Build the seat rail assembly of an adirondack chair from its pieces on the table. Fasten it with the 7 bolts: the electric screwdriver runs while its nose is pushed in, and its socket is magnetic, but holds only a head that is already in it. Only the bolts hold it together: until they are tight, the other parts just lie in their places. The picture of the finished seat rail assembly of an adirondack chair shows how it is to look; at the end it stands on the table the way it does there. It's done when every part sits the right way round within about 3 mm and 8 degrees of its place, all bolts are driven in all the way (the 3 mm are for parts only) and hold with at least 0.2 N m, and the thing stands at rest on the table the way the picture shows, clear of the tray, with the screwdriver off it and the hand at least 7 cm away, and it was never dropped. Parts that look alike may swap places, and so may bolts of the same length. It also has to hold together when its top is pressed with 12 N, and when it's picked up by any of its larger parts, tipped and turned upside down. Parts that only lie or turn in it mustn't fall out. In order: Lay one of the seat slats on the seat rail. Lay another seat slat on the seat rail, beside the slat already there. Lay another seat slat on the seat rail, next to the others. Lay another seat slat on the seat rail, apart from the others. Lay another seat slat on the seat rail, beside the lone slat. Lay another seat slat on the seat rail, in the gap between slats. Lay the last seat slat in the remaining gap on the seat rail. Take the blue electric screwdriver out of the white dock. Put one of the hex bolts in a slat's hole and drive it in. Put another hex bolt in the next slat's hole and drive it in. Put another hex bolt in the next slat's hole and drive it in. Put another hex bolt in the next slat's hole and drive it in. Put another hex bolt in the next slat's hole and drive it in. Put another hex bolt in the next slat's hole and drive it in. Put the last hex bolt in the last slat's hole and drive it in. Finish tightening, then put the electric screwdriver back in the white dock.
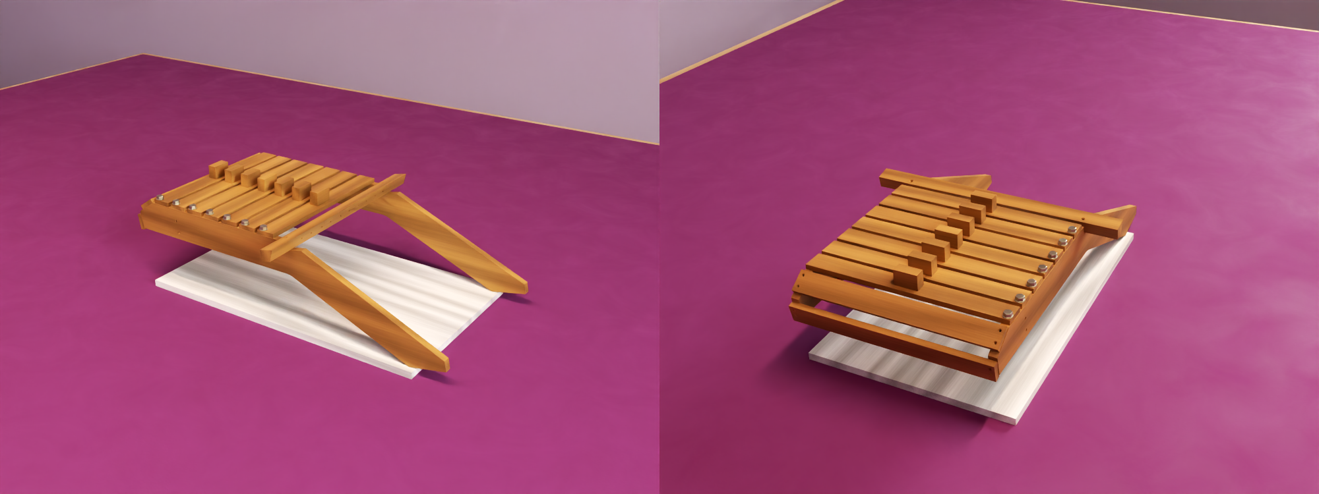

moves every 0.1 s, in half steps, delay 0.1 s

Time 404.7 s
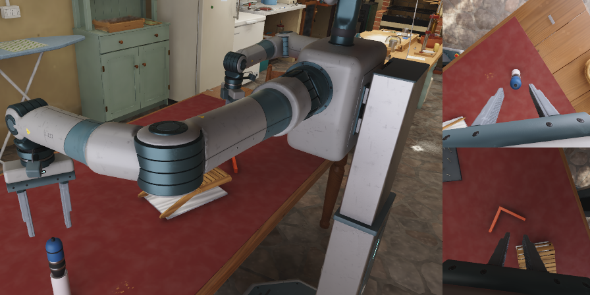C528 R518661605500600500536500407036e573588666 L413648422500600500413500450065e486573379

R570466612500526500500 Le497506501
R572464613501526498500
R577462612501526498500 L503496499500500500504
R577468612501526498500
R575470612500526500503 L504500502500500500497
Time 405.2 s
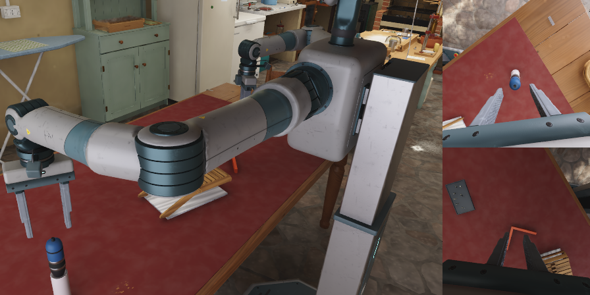C528 R533655628500600499518499402036e601581674 L412648421500600499414499450069e486573379

R568470607500524500500
R564470596500522500500
R552474578501518498500
R539480557501514498500
R523488533
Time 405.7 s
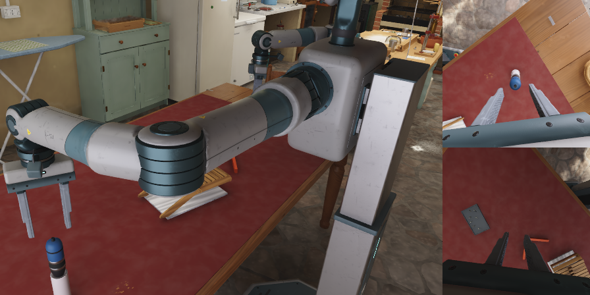C528 R545649648500600499503499400039e625579674 L413648422500600499414499450066e486573379

R513494516
hold
R504498502502500501500
hold
L503496499
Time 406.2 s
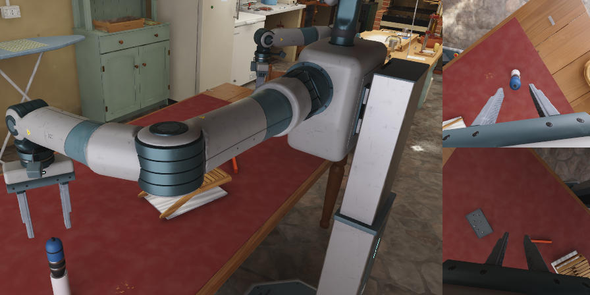C528 R547648651500600499500499400039e629578674 L412648422500600499414499450066e486573379

hold
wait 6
L502500501
L506516500
L508538501
L509566499
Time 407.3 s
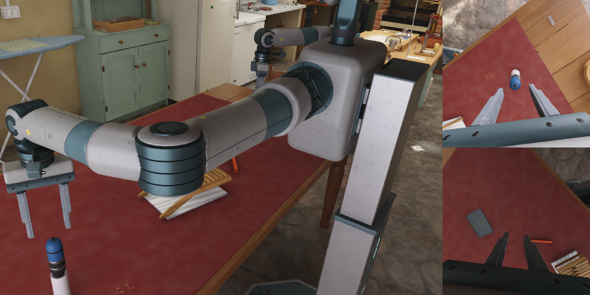C528 R547648651500600500500500400039e629578674 L412649422500600499414499450066e486573379

L508588497
L505598498
L503600497
L501586498
L501570498
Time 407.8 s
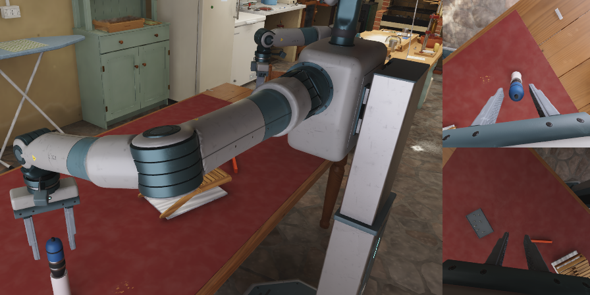C528 R547648651500600500500500400039e629578674 L413666421500600499413500450066e485576381

L503544499
hold
L503506499
hold
hold
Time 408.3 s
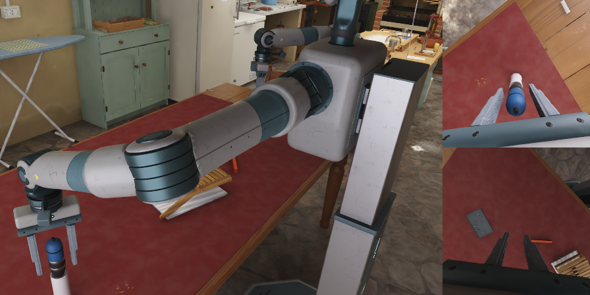C528 R547648651500600500500500400039e629578674 L413676421500600499413499450066e483578382

L503498499500500500460
L503498499500500500460
L503498499500500500460
L502496501500500500464
hold
hold
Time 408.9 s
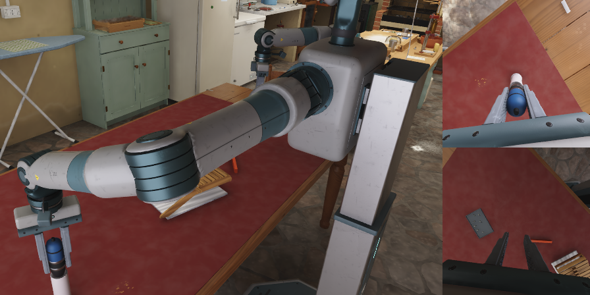C528 R547648651500600500500500400039e629578674 L413676421500600499413500450036e483578382

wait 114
R502500501
R500504504500512500500 L502480501
R498510510499526502503 L504460502
R496520520501546503500 L502426501
R494528530500564504494 L503396499
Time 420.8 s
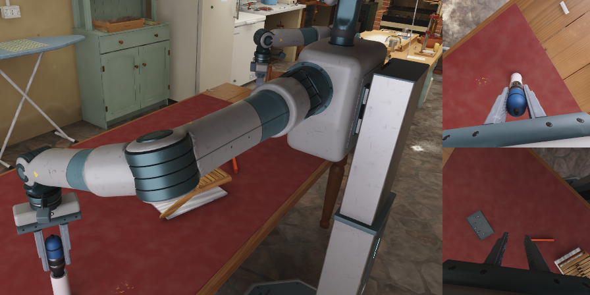C528 R546649651500600500492500400042e629579674 L413673421500600499413500450036e483578381

R493534538502576505500e503508499 L503376499
R491536542502584505500 L505370498e518480488
R490536539504586506500e497508501 L513382516500510500500
R491536537504588506496 L522402542500524500500
R488532538504588506500 L532426574500544500500
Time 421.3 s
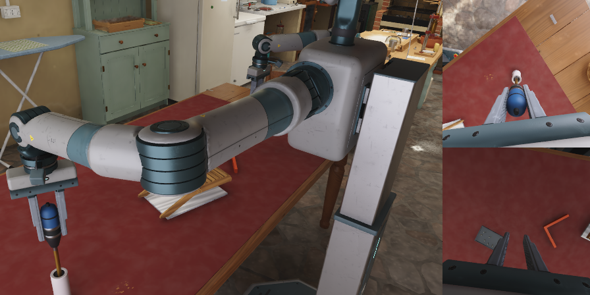C528 R544656659498600502441500419032e629581674 L414650422500600500412500452036e487573379

R487532540505588504500 L540452601500560500500
R487536540505588504500 L546470619500570500500
R489534541506588502496 L547480626500574500500
R489536541506588502500 L549484627500574500500e450528537
R489536543506588502500 L552486628503574499500
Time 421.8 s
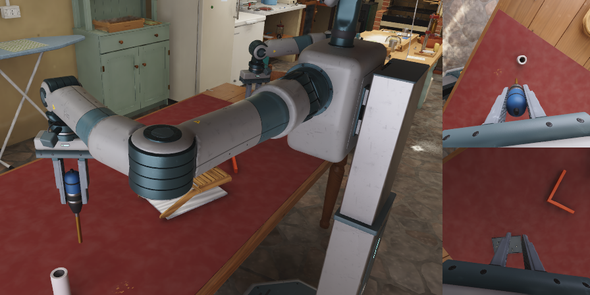C528 R542663667498600507405501470028e627584674 L422641444499600499400499494036e483576382

R489536541506588500500 L552486628503576499500
R489538541506588500497 L552486630503576499500
R490536539507588499500 L548488629500576500500e427544576
R491534537507588499500 L547490630500574500500
R491534537507588499500 L547488630500574500500
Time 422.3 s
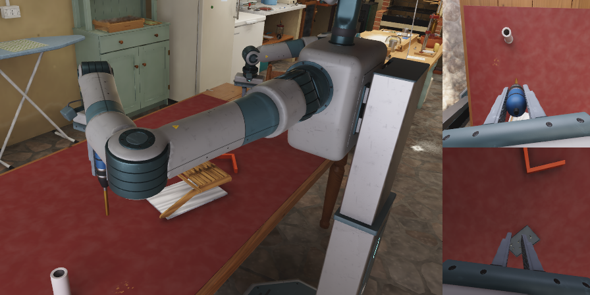C528 R539671675505599510405501532025e620587674 L432639470499600500411499546036e471584393

R489534537505588498496 L551486632501574498500
R491534537505588498500 L554484631501576498500
R492536536505588498500e451518497 L554484631500576500500e429524618
R493536536506588496500 L555484632500576500500e433500619
R494536534504586495496 L555484632502574501500e436474621
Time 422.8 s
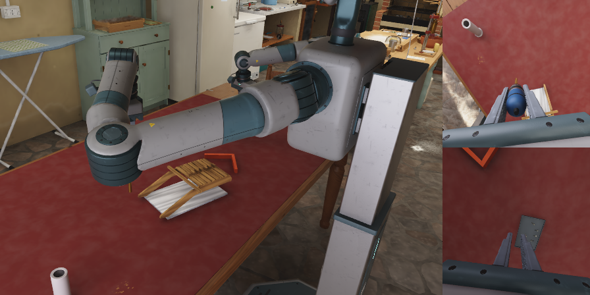C528 R537679683513599508442501582021e612592674 L442637497500600500447500585036e456592413

R493536532502586494500 L553482633503574499500e443468626
R491538531502586496500 L548482633503574499500e448462630
R489534530502586496500e450524490 L546482632501574498500e456466636
R491536531502586494497 L548486629500574500500e464470639
R489532530502582494507 L550484629502576501500e472474640
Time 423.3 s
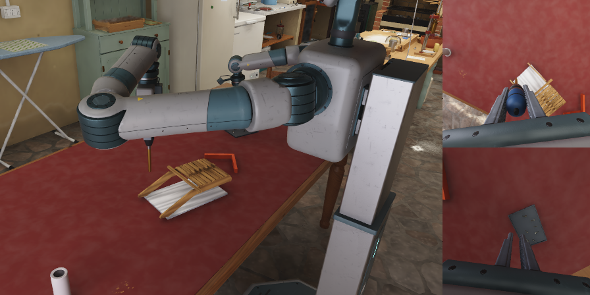C528 R535687690520598499500501600014e603597673 L452635525500600500497500600036e444586439

R492538529502580496500 L547486630502576501500
R490538528502574496500 L549484631502576501500e486466642
R488536528499572497497e449528483 L551480632502574501500e494460643
R487542525499568497500 L551484626502572501500
R489546521499564497500 L547488620502570501500
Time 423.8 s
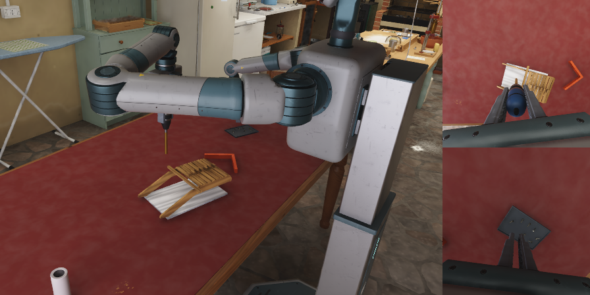C528 R532694696520597487553500585011e594603670 L462632552500600500549500587036e440580468

R491550516501552498500 L540498597500558500500
R494550510501536498500 L531504571502544501500
R498536506501522498500 L520504541502526501500
hold
hold
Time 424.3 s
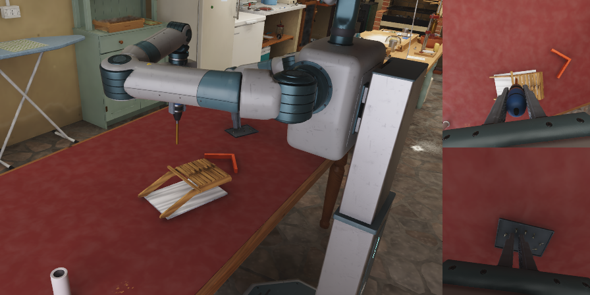C528 R530704700517597481576500565011e586608666 L468633569500600500576500565036e442578489

R502498496502500501500
hold
hold
R501496498
hold
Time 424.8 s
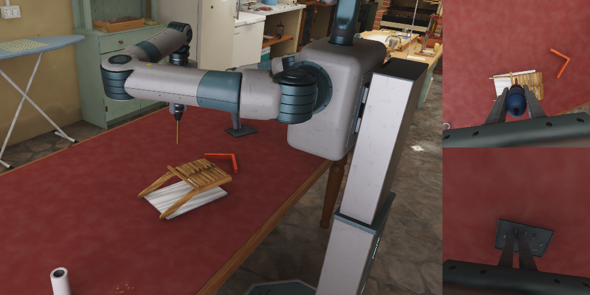C528 R530705700516597481577500564011e585609666 L469633569500600500576500565036e442579490

hold
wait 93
R502498496500496500500
R502498496500490500500
R500502496502486501500
R498504495502486501500
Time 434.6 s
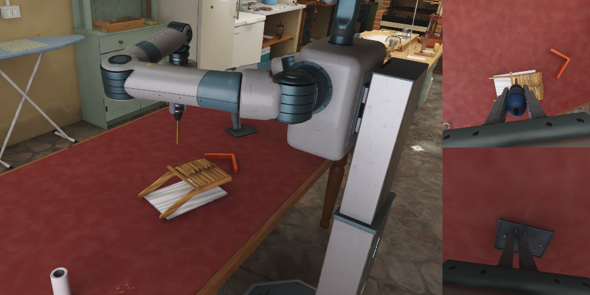C528 R530705700517597482575500567011e585609666 L469633569500600500576500565036e442579490

R498508495502490501500
R500510496500494500500
R502508496
hold
hold
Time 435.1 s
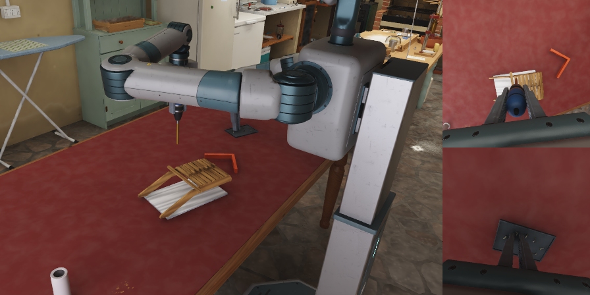C528 R530707700518597483571500571011e584610665 L468633569500600500576500565036e442579490

R502498496
R502498496500500500496
hold
hold
R502496496
R502496496500500500495
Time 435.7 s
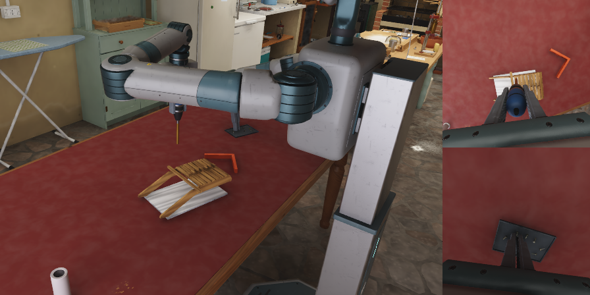C528 R530707700518597483571500571004e583610665 L469633569500600500576500565036e442579490

hold
hold
hold
hold
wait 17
R502478494501498503500
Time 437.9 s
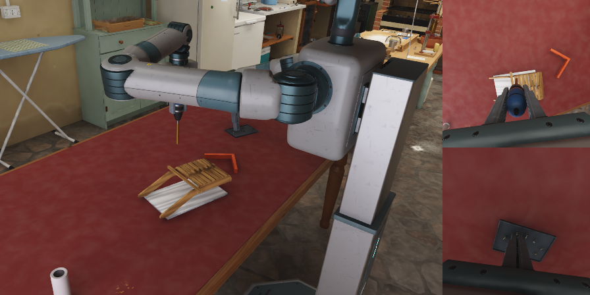C528 R530707700518597483571500571002e583610665 L468633569500600500576500565036e442579490

R499456491503496503500
R491440475507488509500
R479438452514478514500
R467444430517468522500
R454456409520458530500
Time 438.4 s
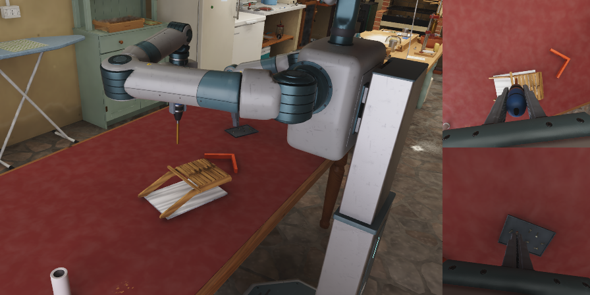C528 R528699695514598489565499576002e591605669 L469633569500600500576500565036e442579490

R443466392521450537500
R435474375521444543500
R434478364519440549500
R431480358515440552500e547508502
R431480354511438552500
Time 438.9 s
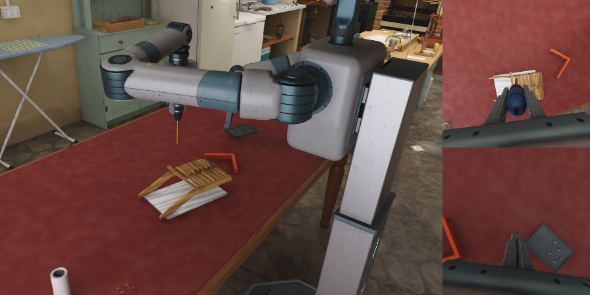C528 R516693673487599505533499595002e606602672 L468633569500600500576500565036e442579490

R428478355505438554500
R427478354502438553500
R428476355497440553500
R429474353493440553500e504530491
R432472352488440554500
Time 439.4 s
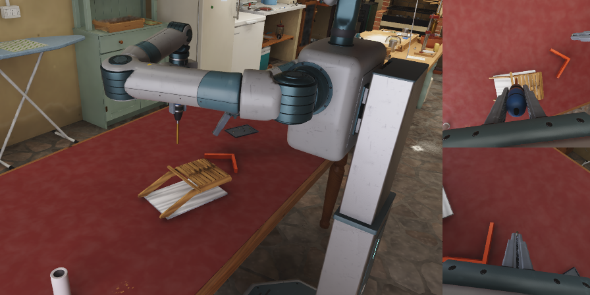C528 R501689644451587495490500600002e612607671 L468633569500600500576500565036e442579490

R436470354485440552500
R443472368483446545500e470514494
R451474384481452540500e452496500
R458478398483458534500
R463482413484466528500
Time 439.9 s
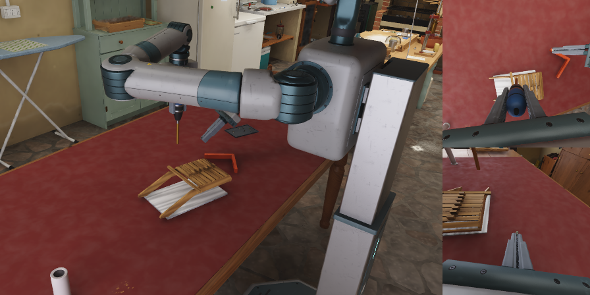C528 R489684616434566464452501588002e609610669 L469633569500600500576500565036e442579490

R467482423485470524500
R471484429484472522500
R473484426484472522500
R469482409479466524500 L503504497
R461476391473458528500 L505514493
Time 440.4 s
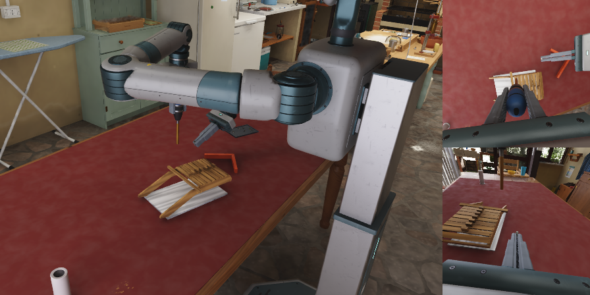C528 R482681601435550443434501575002e602617667 L468633569500600500576500565036e442579490

R458472378469454528500 L505522493
R460472377469458526500 L503524493
R464478385474466521500 L503518493
R467486397480474516500
R471490414487484510500
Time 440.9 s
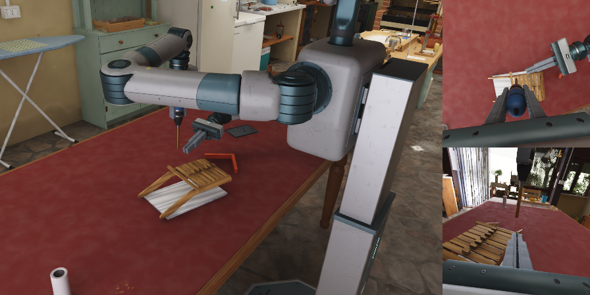C528 R474677578449526418415501553002e591640652 L469637568500600500576500565036e442581489

R477494432
R484496454 L503496499
R490498476
R498498490500498500500
hold
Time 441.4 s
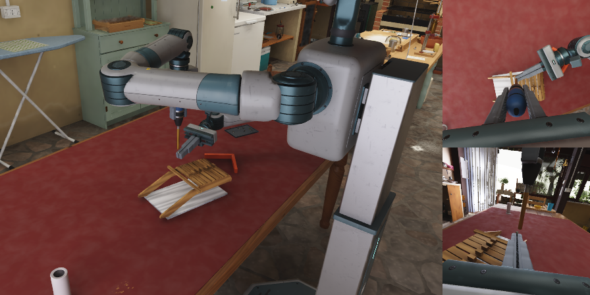C528 R470676566452521415413500549002e583646644 L469638568500600500576500565036e442582489

hold
hold
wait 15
L502498494
L506502490
L508506486
